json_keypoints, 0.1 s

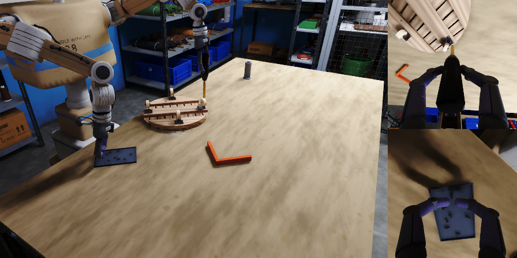R 422 -241 22, -15 -10 -98, -54 84 0, 8, tips 0 -13 130, 0 12 131. L 548 289 212, 16 0 -99, -14 99 -3, 26, tips 0 20 145, 0 -22 145. Base. Camera 1130 -748 606, -45 73 -51, 85 52 0
{"right": {"points": [439.5, -229.0, 140.0, 429.1, -252.4, 22.0, 414.0, -228.7, 21.9], "thumb": [0.0, -12.8, 130.0], "index": [0.0, 11.9, 130.6]}, "left": {"points": [528.0, 288.8, 330.8, 544.4, 311.1, 211.9, 550.8, 266.0, 213.0], "thumb": [0.0, 20.5, 144.6], "index": [0.0, -21.7, 145.5]}, "base": [0.0, 0.0, 0.000]}

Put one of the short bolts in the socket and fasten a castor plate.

{"right": {"points": [439.5, -229.1, 140.0, 429.2, -252.5, 22.0, 414.0, -228.7, 21.9], "thumb": [0.0, -12.7, 130.0], "index": [0.0, 11.2, 130.6]}, "left": {"points": [527.3, 289.2, 314.2, 545.1, 304.7, 195.5, 549.5, 274.2, 196.2], "thumb": [0.0, -11.4, 127.7], "index": [0.0, 23.4, 117.4]}}
